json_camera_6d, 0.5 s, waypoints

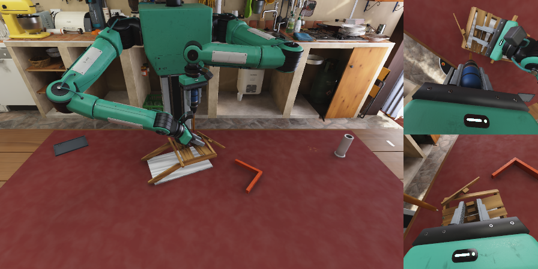R -9 31 965, 68 36 63, 39 55 -74, 30. L -36 -143 928, -1 81 59, -85 30 -43, 36. Base. Camera 700, 1 -80 -60
{"right": {"position": [-0.009, 0.031, 0.965], "rotation": [0.615, -0.753, -0.234, 0.393, 0.550, -0.737], "gripper": 0.030}, "left": {"position": [-0.036, -0.143, 0.928], "rotation": [0.523, 0.511, -0.682, -0.852, 0.301, -0.428], "gripper": 0.036}, "base": [0.000, 0.000, 0.000]}

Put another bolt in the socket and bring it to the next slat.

{"right": {"position": [-0.009, 0.034, 0.967], "rotation": [0.620, -0.750, -0.229, 0.392, 0.550, -0.737], "gripper": 0.030}, "left": {"position": [-0.037, -0.144, 0.927], "rotation": [0.514, 0.513, -0.687, -0.857, 0.299, -0.419], "gripper": 0.000}, "base": [0.000, 0.000, -0.001]}
